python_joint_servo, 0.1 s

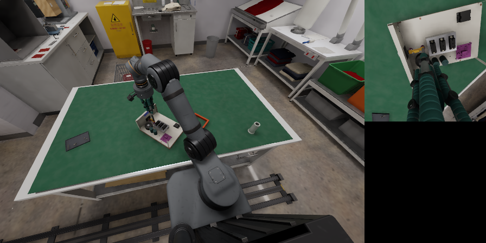R joints -13 -15 38 76 -24 78 23, 593 238 173, 1 -2 -100, -27 -96 1, 30. Torso joints 706. Base. Camera 12 152 772, 58 -13 -80, -22 -98 0
arm.servo_j([-0.233, -0.269, 0.659, 1.325, -0.411, 1.363, 0.398])
arm.gripper.move(0.030)
torso.move(0.706)
base.move(0.000, 0.000, 0.000)

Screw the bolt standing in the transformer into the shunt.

arm.servo_j([-0.235, -0.269, 0.661, 1.322, -0.414, 1.365, 0.395])
arm.gripper.move(0.001)
